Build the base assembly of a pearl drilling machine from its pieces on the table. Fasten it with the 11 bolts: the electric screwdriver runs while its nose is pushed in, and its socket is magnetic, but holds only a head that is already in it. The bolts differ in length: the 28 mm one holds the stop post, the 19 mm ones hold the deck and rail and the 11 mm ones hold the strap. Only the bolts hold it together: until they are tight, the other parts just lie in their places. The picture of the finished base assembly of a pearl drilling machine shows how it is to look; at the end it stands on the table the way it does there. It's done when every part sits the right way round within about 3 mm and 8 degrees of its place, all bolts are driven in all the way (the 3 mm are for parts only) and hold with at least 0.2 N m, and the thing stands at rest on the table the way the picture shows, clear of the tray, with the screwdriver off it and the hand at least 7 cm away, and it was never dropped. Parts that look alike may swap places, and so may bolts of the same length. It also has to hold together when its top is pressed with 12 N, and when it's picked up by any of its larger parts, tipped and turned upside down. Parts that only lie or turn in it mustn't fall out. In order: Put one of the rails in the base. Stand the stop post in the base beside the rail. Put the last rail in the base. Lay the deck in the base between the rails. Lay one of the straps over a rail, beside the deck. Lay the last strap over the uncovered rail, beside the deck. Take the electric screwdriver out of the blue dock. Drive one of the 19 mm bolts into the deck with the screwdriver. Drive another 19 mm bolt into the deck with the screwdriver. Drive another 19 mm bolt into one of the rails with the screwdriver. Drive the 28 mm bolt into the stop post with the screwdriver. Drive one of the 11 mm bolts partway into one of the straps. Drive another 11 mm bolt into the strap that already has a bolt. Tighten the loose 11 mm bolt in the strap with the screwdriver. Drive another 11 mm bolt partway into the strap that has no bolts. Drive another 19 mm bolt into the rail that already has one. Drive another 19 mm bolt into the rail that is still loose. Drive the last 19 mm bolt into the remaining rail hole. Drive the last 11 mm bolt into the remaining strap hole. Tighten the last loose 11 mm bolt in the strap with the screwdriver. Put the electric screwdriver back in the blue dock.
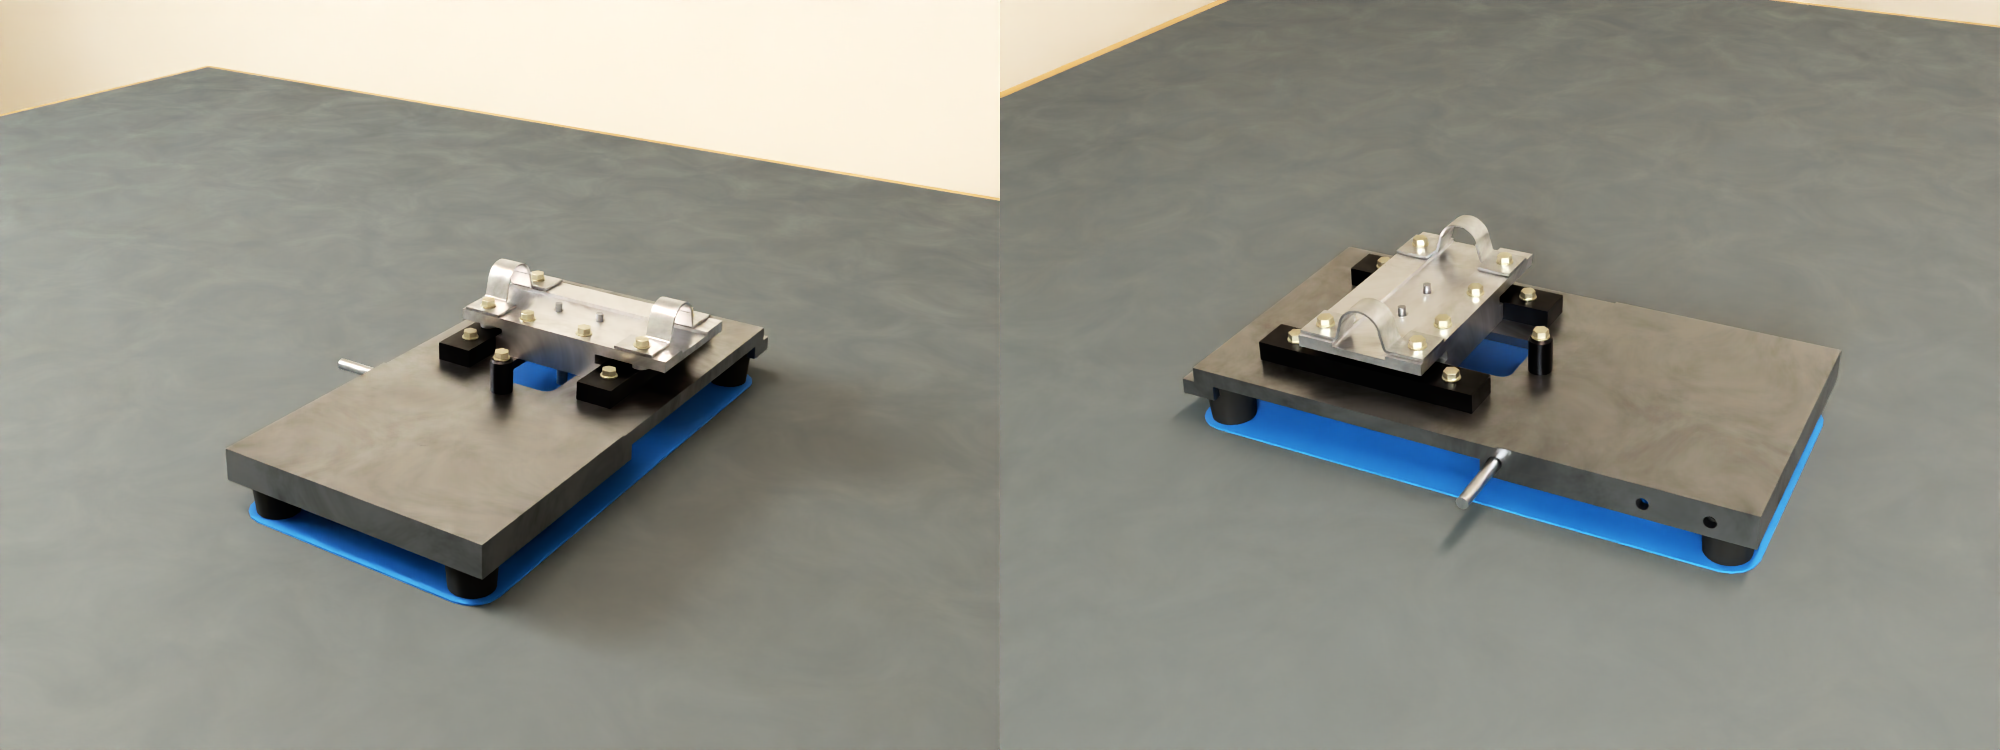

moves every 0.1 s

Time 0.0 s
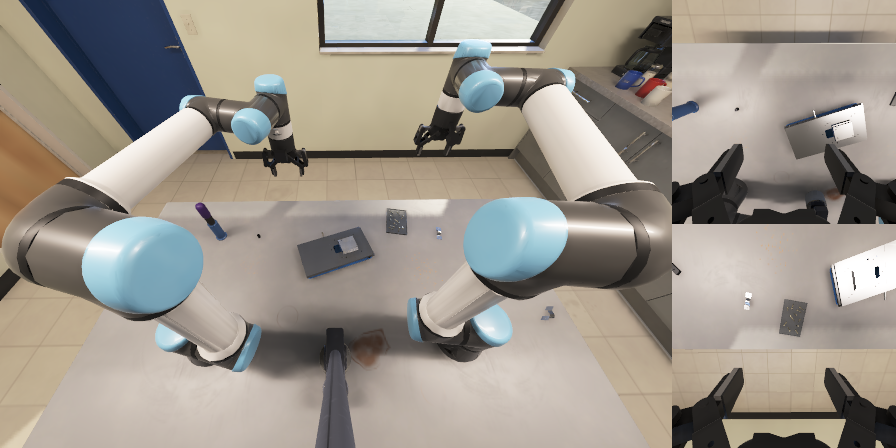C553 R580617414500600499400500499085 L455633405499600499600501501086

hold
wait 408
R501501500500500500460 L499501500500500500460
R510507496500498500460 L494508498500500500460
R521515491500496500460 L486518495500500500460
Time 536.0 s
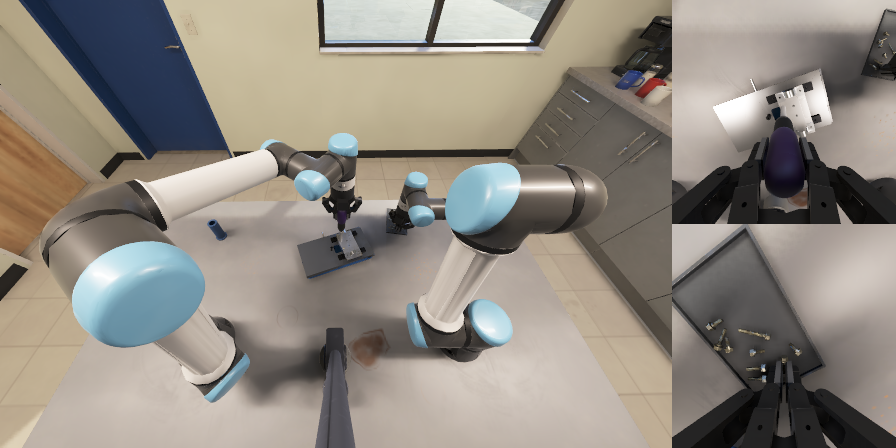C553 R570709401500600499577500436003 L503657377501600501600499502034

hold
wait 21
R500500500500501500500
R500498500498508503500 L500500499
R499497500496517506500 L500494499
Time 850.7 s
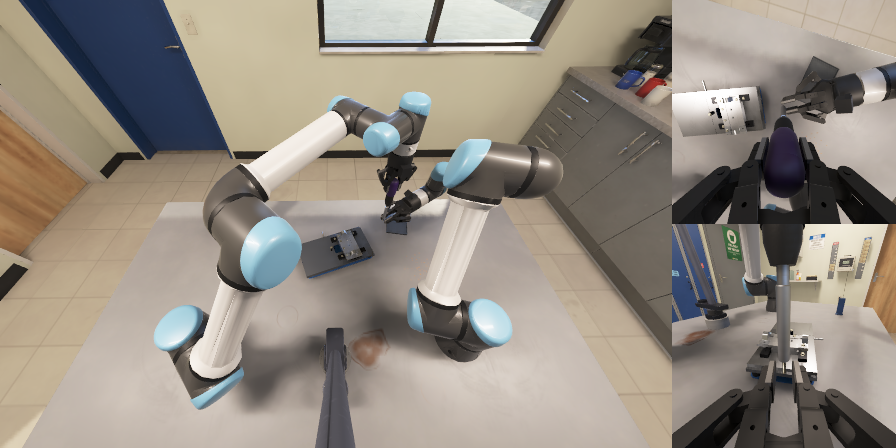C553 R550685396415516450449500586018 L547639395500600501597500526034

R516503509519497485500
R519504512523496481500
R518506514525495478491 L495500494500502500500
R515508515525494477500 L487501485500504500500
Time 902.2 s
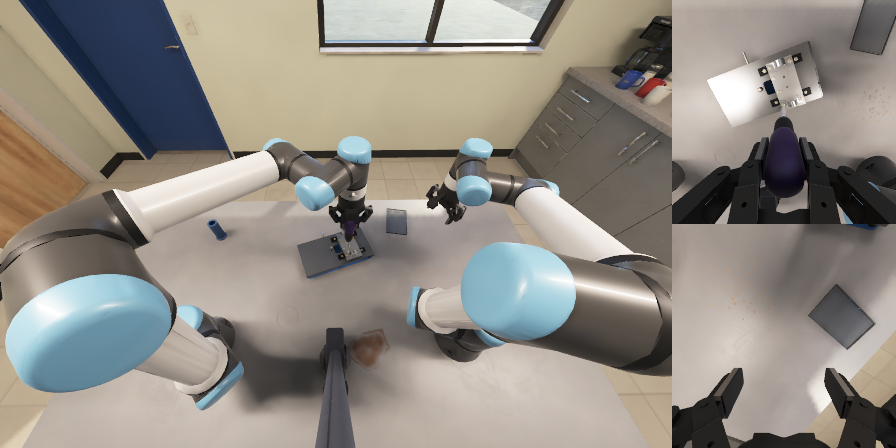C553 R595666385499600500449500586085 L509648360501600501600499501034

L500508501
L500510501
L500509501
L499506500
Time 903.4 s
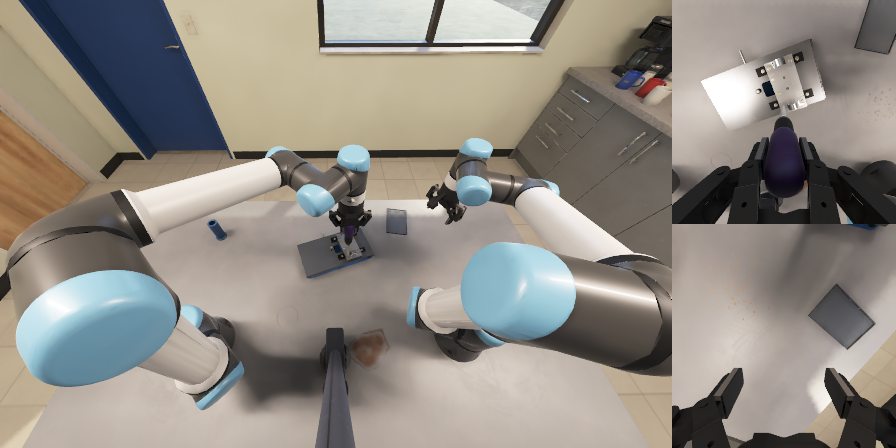C553 R595666385499600500449500586085 L509654360501600501600499501034

L500503500
L500503500
L500504500
L500505500
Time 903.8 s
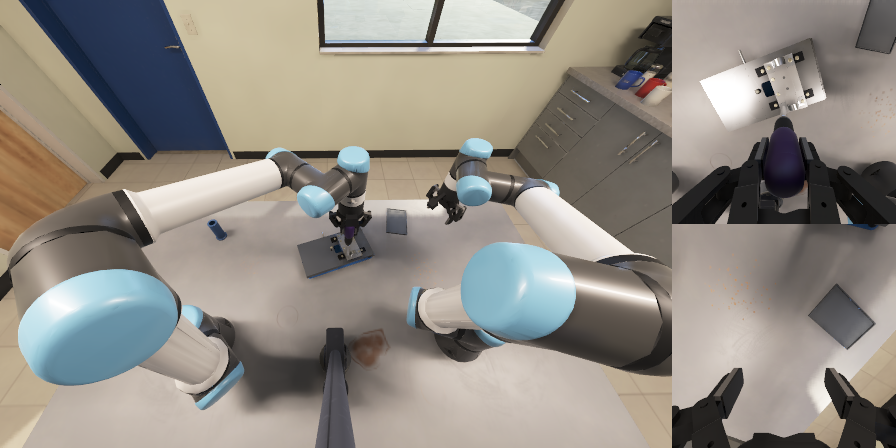C553 R595666385499600500449500586085 L509655360501600501600499501034

L499506500
hold
hold
L500504500
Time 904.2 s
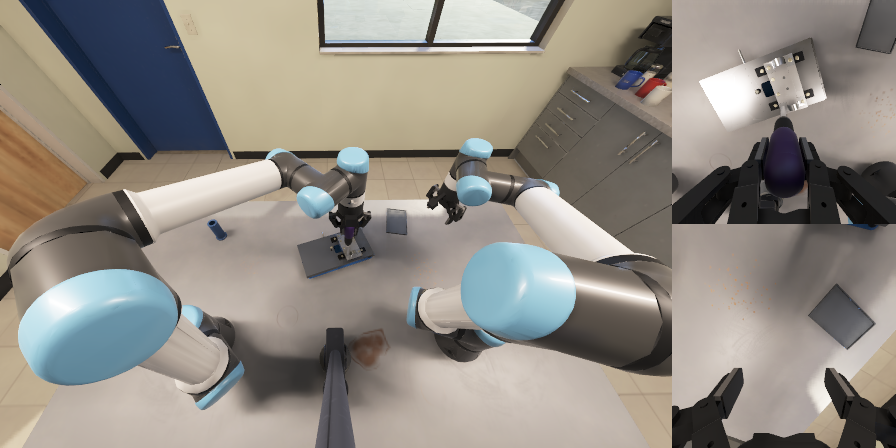C553 R595666385499600500449500586085 L509656360501600501600499501034

hold
hold
hold
hold
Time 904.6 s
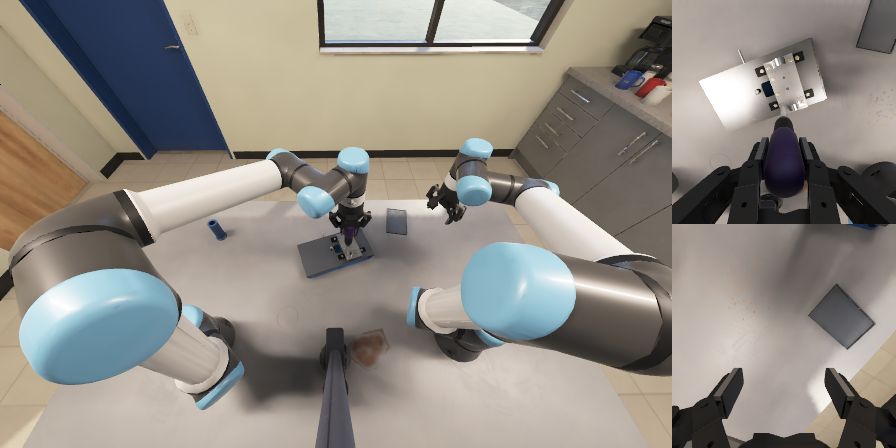C553 R595666385499600500449500586085 L509656360501600501600499501034

hold
hold
hold
hold
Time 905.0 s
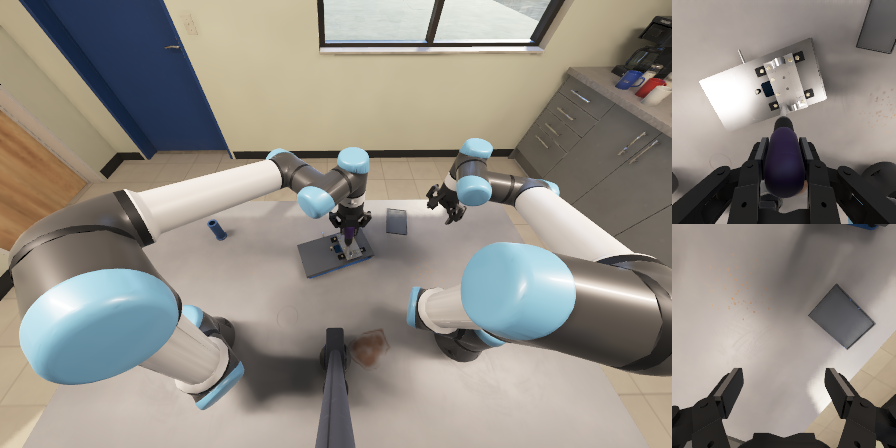C553 R595666385499600500449500586085 L509656360501600501600499501034

hold
hold
hold
hold
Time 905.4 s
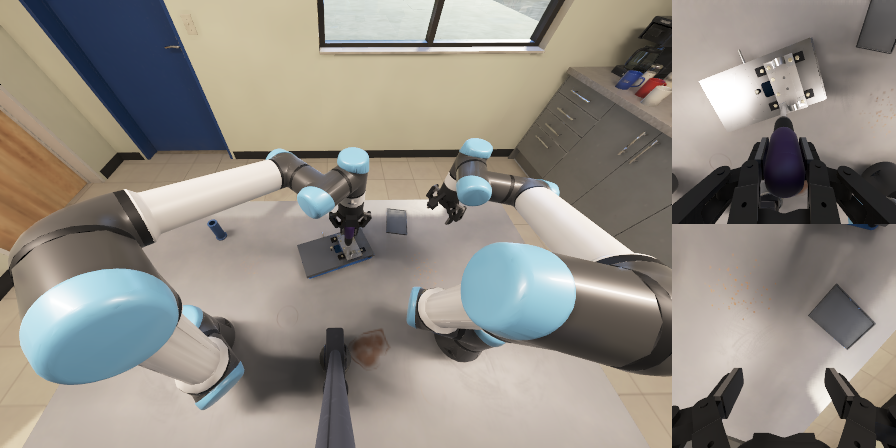C553 R595666385499600500449500586085 L509656360501600501600499501034

hold
hold
L500504500
L500505500
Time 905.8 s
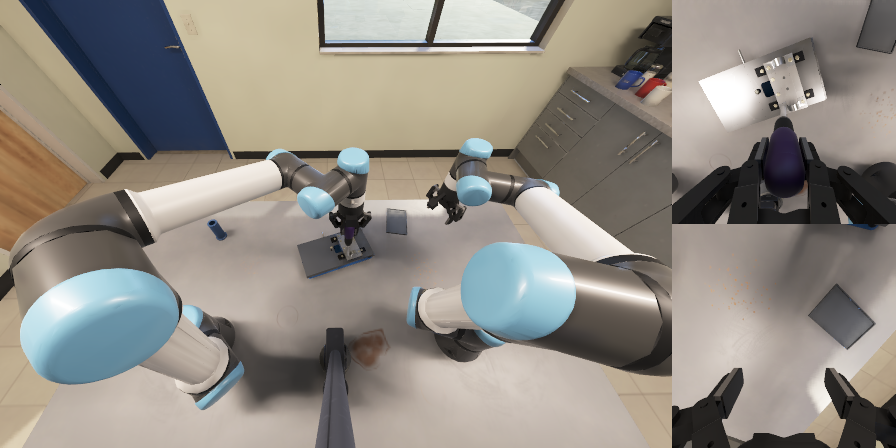C553 R595666385499600500449500586085 L509656360501600501600499501034

hold
hold
hold
L500504500
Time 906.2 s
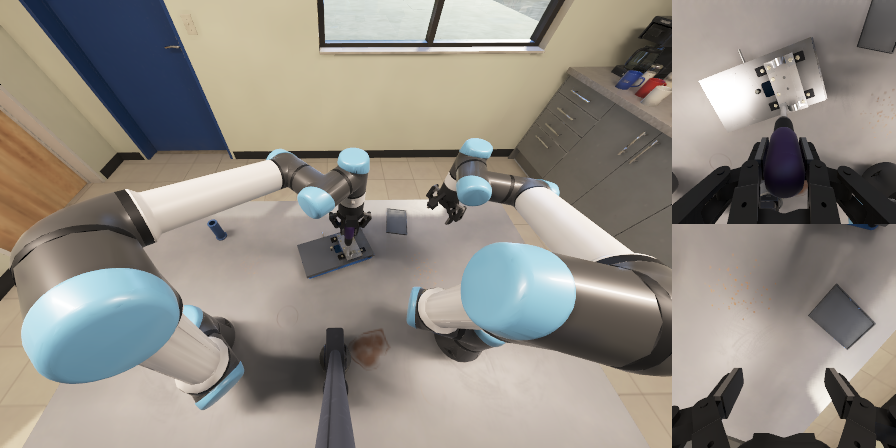C553 R595666385499600500449500586085 L509656360501600501600499501034

hold
hold
hold
L500505500
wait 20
L500499500
L500494500
L500488499
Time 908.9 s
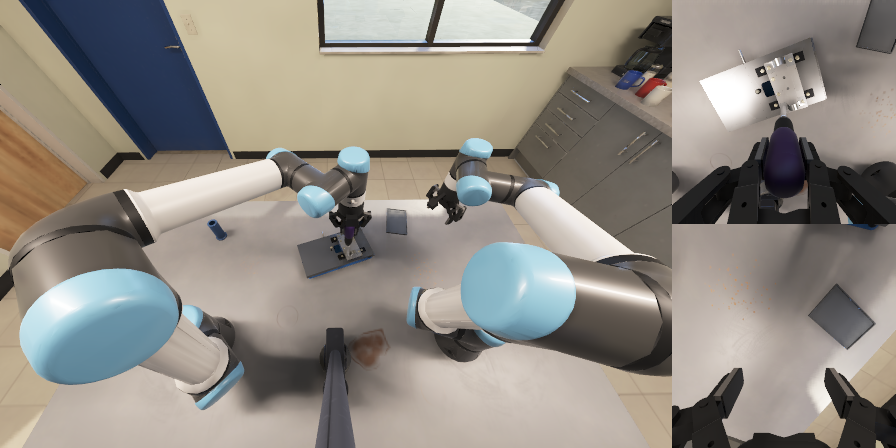C553 R595666385499600500449500586085 L509655360501600501600499501034

L497480500
L481478504
L464484509
L454489511
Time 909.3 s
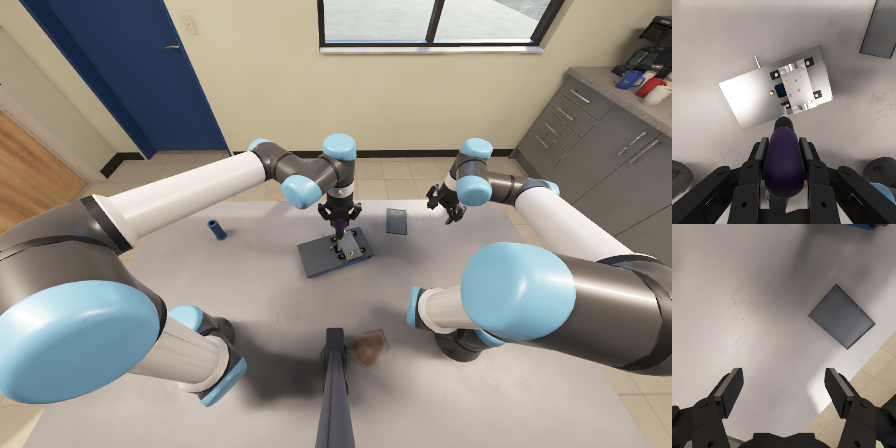C553 R595666385499600500449500586085 L498647363501600501600499501034

L452492512
L451494512
L450494512
L450493511
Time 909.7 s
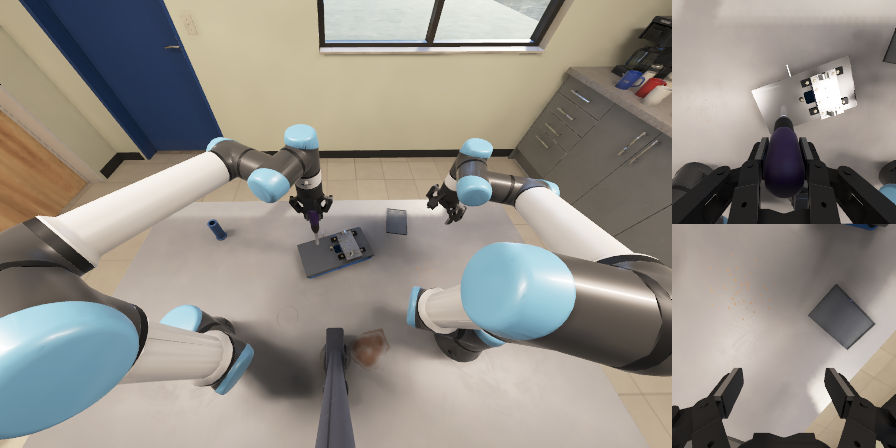C553 R595666385499600500449500586085 L476645368502600501600498501034

L451493511
L450493512
L450494512
L449494512
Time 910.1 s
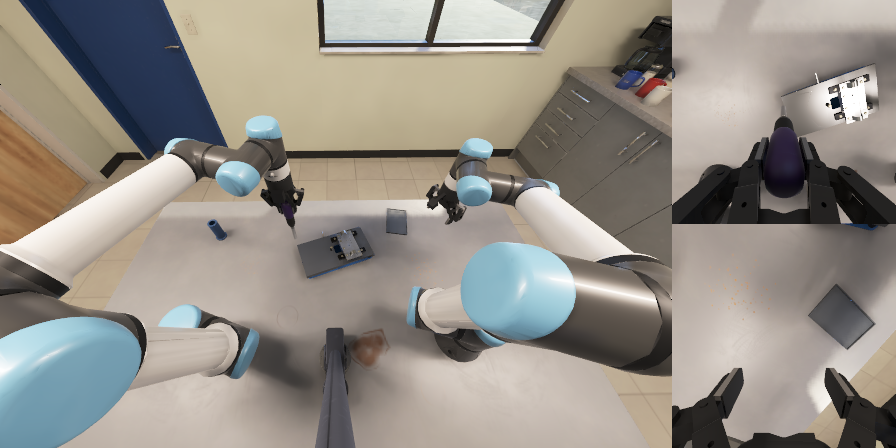C553 R595666385499600500449500586085 L454642373502600501600498501034

L450494512
L450494512
L449494512
L450494512
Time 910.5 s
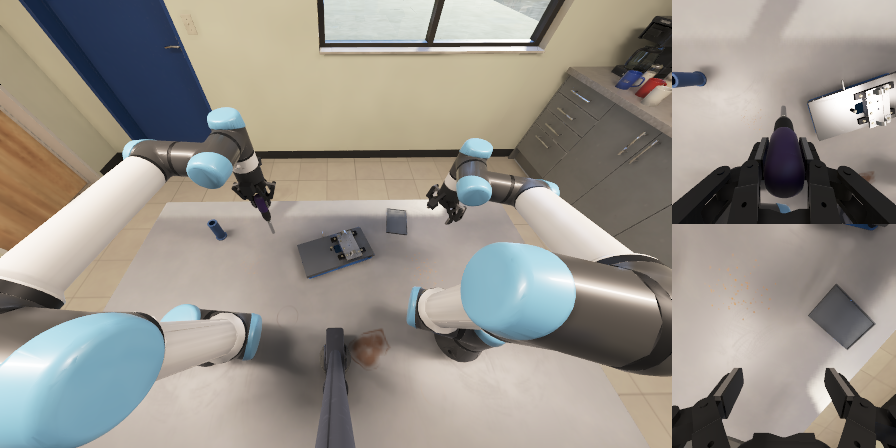C553 R595666385499600500449500586085 L432640378502600501600498501034

L451494512
L449494512
L450494512
L449494512
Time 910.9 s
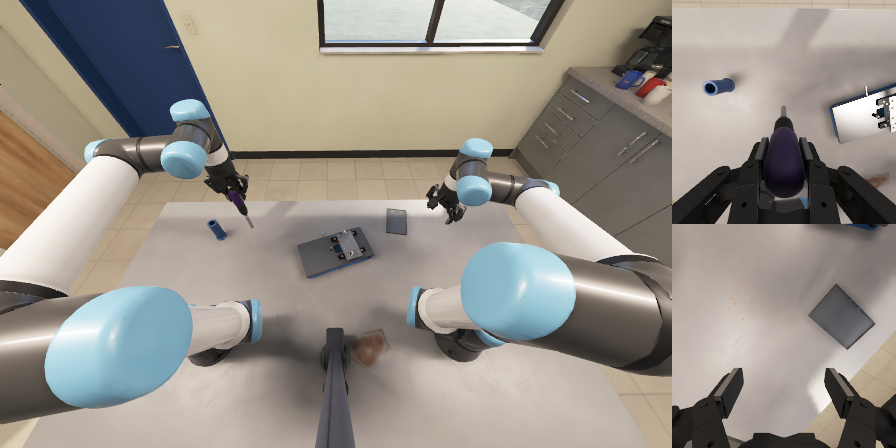C553 R595666385499600500449500586085 L410638383502600501600498501034

L449494512
L450494512
L450494512
L450494512
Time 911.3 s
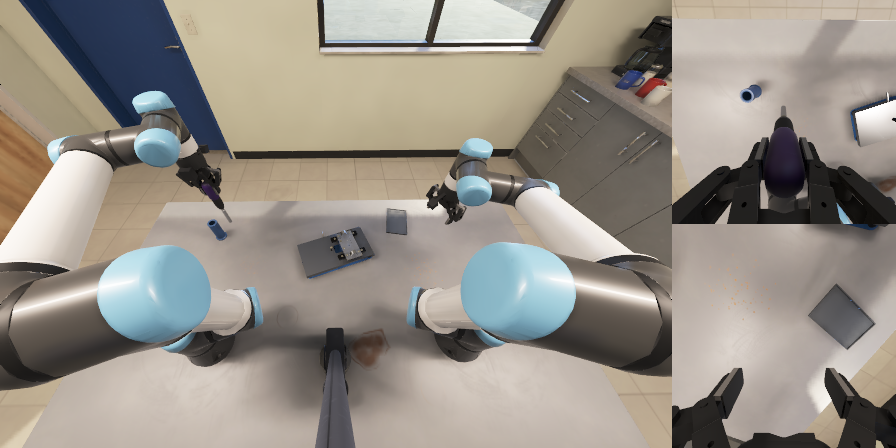C553 R595666385499600500449500586085 L388635388502600501600498501034

L451495512
L451497513500500502500
L456501512
L471509508
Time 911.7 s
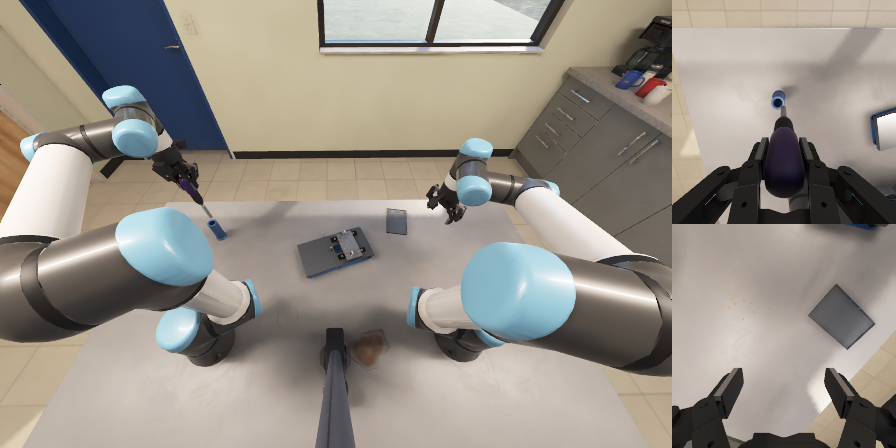C553 R595666385499600500449500586085 L368635393501600501600499501034

L486516503
L495512501
hold
hold
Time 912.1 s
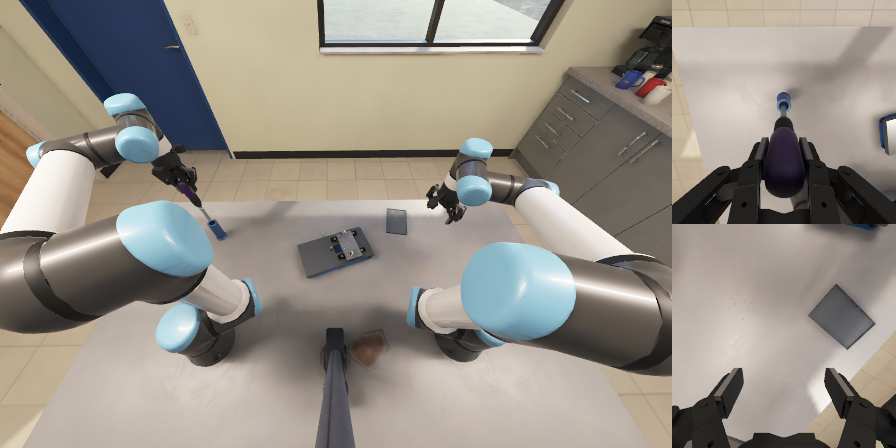C553 R595666385499600500449500586085 L366639394501600501600499501034

hold
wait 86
L500500500
L500508500
L500517500
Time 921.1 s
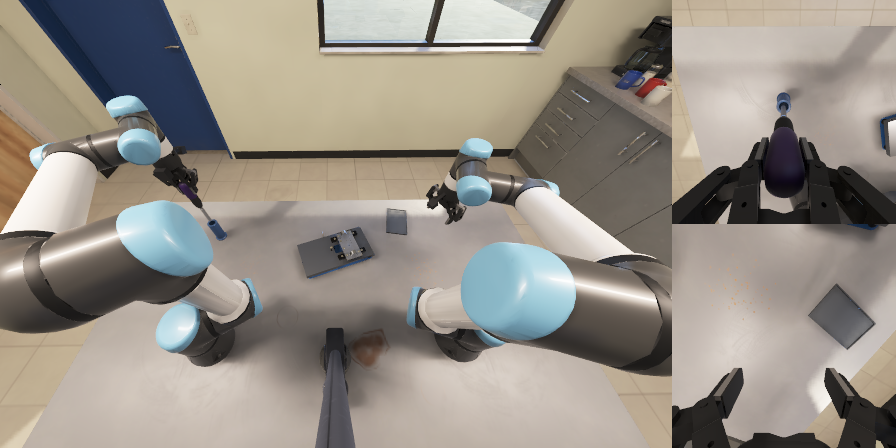C553 R595666385499600500449500586085 L366642394501600500600499501034

L500524499
L500526499
L500528500
L500528500
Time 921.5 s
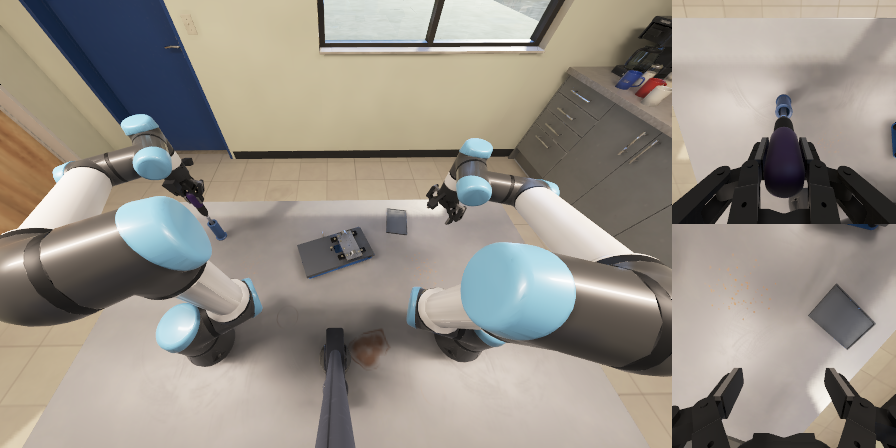C553 R595666385499600500449500586085 L366654393501600500600499501034

L500528500
L500528500
L500524500
L500518500
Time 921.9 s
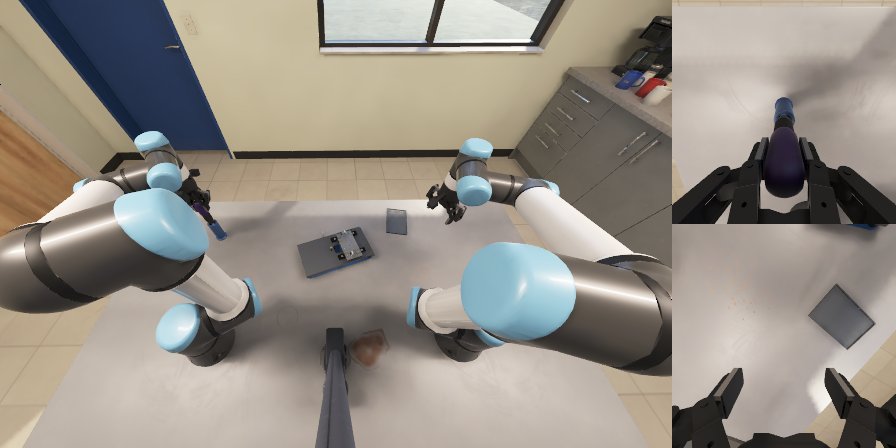C553 R595666385499600500449500586085 L366666394501600500600499501034

L500512500
L500508499
L499504500
L499501501
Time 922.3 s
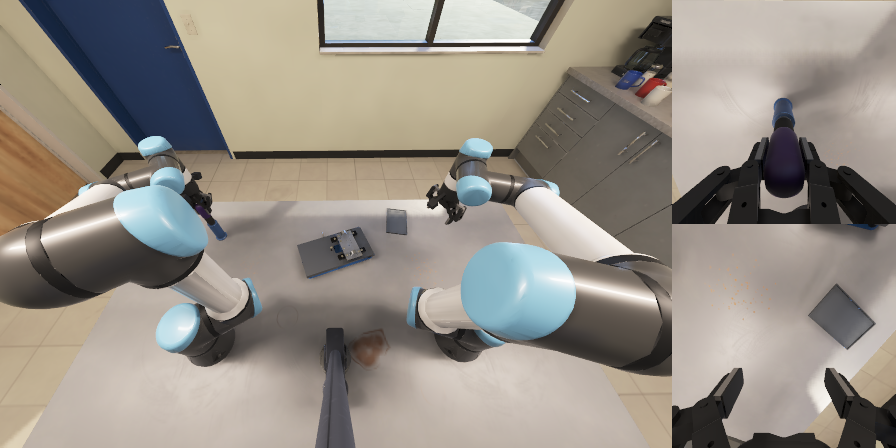C553 R595666385499600500449500586085 L366669393502600500600498501034

L499501501500500501500
hold
hold
hold
L499502501501500501540
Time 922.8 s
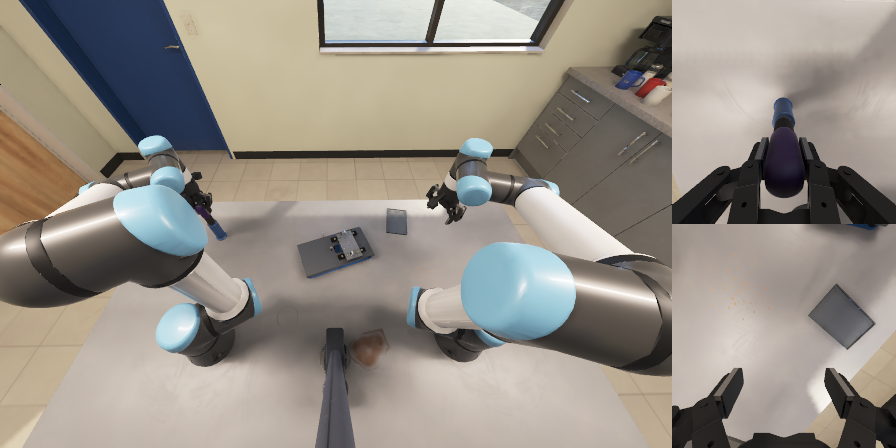C553 R595666385499600500449500586085 L366669393502600500600498501034

L499502501501500501540
L499502500500500501540
L500500500500500500519
hold
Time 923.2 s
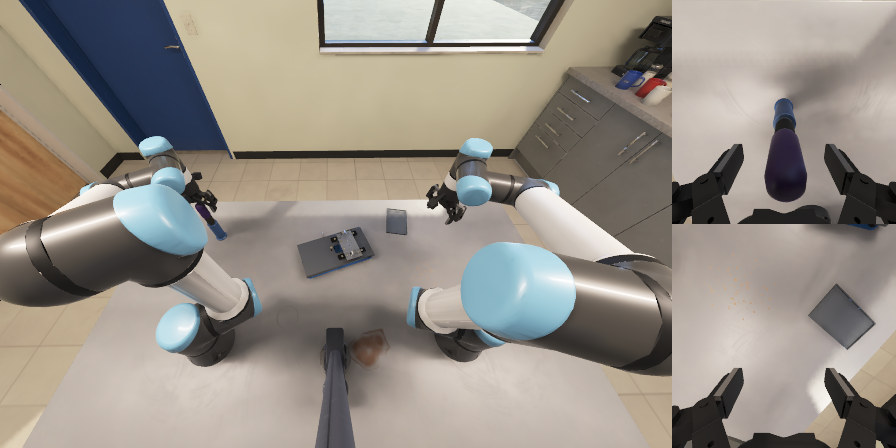C553 R595666385499600500449500586085 L366669394501600500600499501085

hold
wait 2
L500494500
L501483500
L501472500
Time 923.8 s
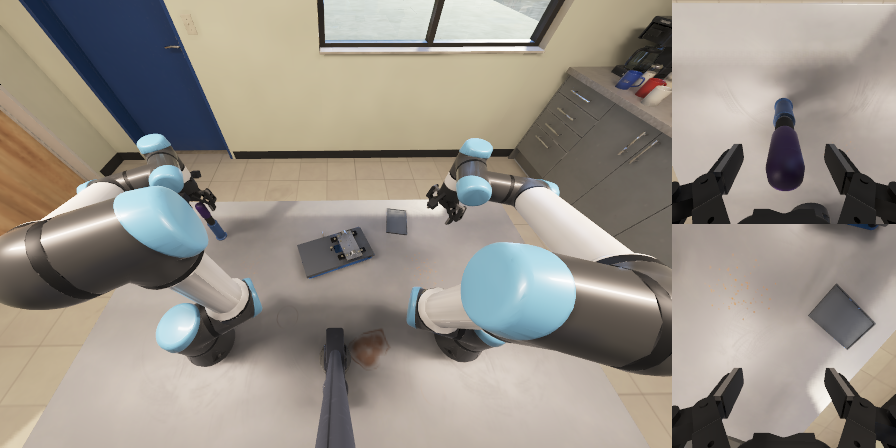C553 R595666385499600500449500586085 L366666394501600500600499501086

L500466500
L499467500
L499474500
L500483500
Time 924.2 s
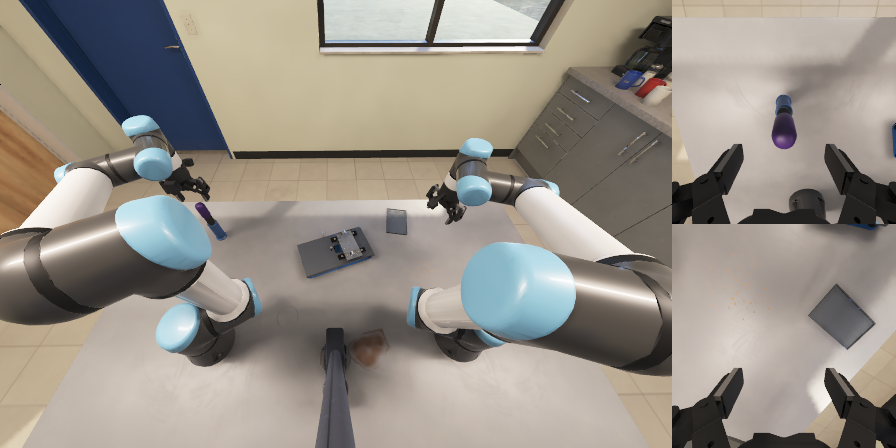C553 R595666385499600500449500586085 L366652394501600500600499501086

L500492500
hold
hold
hold
